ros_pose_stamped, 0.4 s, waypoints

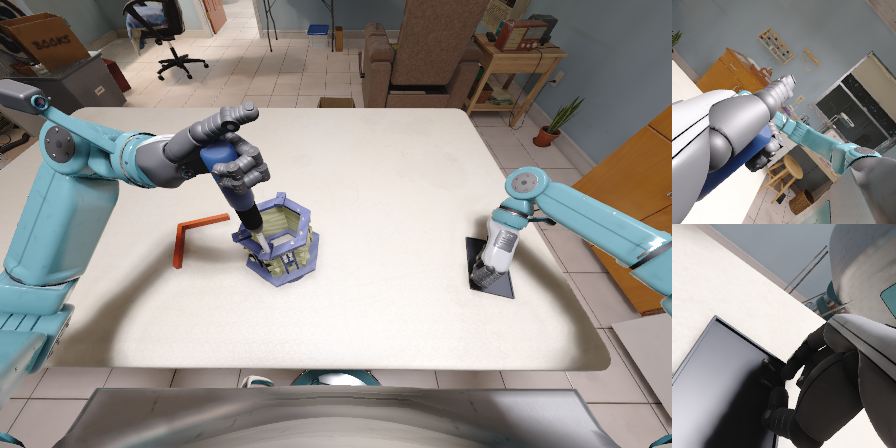R 380 -336 11, -5 10 -99, -89 45 8, 4, tips 18 34 106, 18 61 108, 7 44 74. L 317 95 359, -77 -63 0, -63 77 2, 0, tips 66 -94 80, 22 -46 81, 5 -45 80. Base. Head 0 55. Camera 167 0 524, 57 0 -82, 0 -100 0
right_pose: {position: {x: 0.3800, y: -0.3364, z: 0.0107}, orientation: {x: -0.521, y: 0.852, z: 0.053, w: 0.005}}
right_gripper: {position: 0.0036}
right_thumb: {thumb_x: 0.0179, thumb_y: 0.0336, thumb_z: 0.1061}
right_index: {index_x: 0.0181, index_y: 0.0608, index_z: 0.1076}
right_middle: {middle_x: 0.0065, middle_y: 0.0436, middle_z: 0.0738}
left_pose: {position: {x: 0.3168, y: 0.0952, z: 0.3591}, orientation: {x: 0.245, y: -0.663, z: 0.230, w: 0.669}}
left_gripper: {position: 0.0000}
left_thumb: {thumb_x: 0.0662, thumb_y: -0.0945, thumb_z: 0.0798}
left_index: {index_x: 0.0216, index_y: -0.0462, index_z: 0.0805}
left_middle: {middle_x: 0.0048, middle_y: -0.0454, middle_z: 0.0799}
base: {forward: 0.0000, left: 0.0000, turn_left: 0.000}
head: {pan: 0.002, tilt: 0.961}

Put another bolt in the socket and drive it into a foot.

right_pose: {position: {x: 0.3802, y: -0.3363, z: 0.0106}, orientation: {x: -0.521, y: 0.852, z: 0.053, w: 0.005}}
right_thumb: {thumb_x: 0.0180, thumb_y: 0.0339, thumb_z: 0.1062}
right_index: {index_x: 0.0181, index_y: 0.0600, index_z: 0.1075}
right_middle: {middle_x: 0.0065, middle_y: 0.0437, middle_z: 0.0740}
left_pose: {position: {x: 0.3174, y: 0.0951, z: 0.3527}, orientation: {x: 0.246, y: -0.662, z: 0.228, w: 0.671}}
left_thumb: {thumb_x: 0.0644, thumb_y: -0.0956, thumb_z: 0.0799}
left_index: {index_x: 0.0216, index_y: -0.0456, index_z: 0.0756}
left_middle: {middle_x: 0.0048, middle_y: -0.0456, middle_z: 0.0750}
